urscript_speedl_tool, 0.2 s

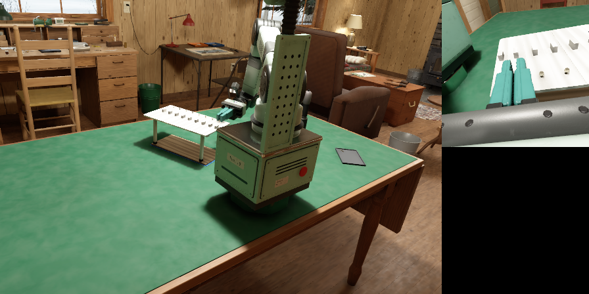R 38 477 1298, -54 15 -83, -84 -2 54, 6. Camera 1392, 3 42 90, 100 -8 0

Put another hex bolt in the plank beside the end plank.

speedl(in_tool([-0.007, -0.001, 0.001, 0.00, 0.00, 0.00]), a=5)
rq_move(255)
